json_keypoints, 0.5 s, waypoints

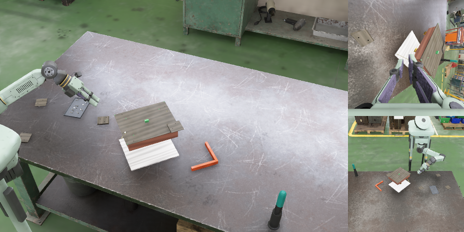R 734 -76 219, 20 -68 -71, -6 -73 68, 12. Base. Camera -396 -983 1448, 66 29 -69, 39 -92 -1
{"arm": {"points": [710.8, 5.6, 304.0, 735.5, -64.2, 208.2, 733.5, -87.6, 230.2]}, "base": [0.0, 0.0, 0.000]}

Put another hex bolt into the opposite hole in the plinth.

{"arm": {"points": [758.9, 59.9, 255.6, 766.3, 23.9, 140.3, 781.3, -1.2, 153.5]}, "base": [0.1, -0.1, 0.000]}
